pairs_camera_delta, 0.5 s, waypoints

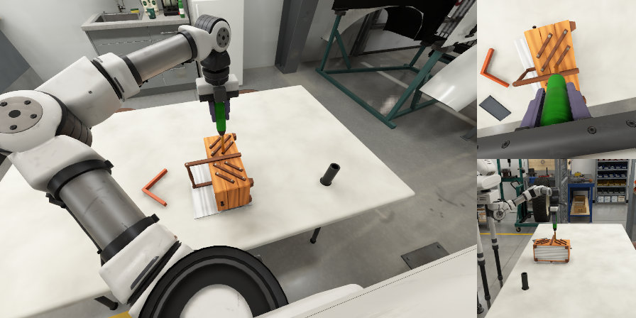R -58 -135 577, 0 66 75, 97 -19 17, 33. Base. Head -16 49. Camera 669, 0 -66 -76

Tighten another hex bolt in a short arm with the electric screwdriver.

position x=-1 y=+3 z=+5 rotation rx=+0.1 ry=+0.0 rz=+0.0 grip=-10 | base forward=+0 left=+0 turn_left=+0.0 | head pan=+0.1 tilt=+0.0
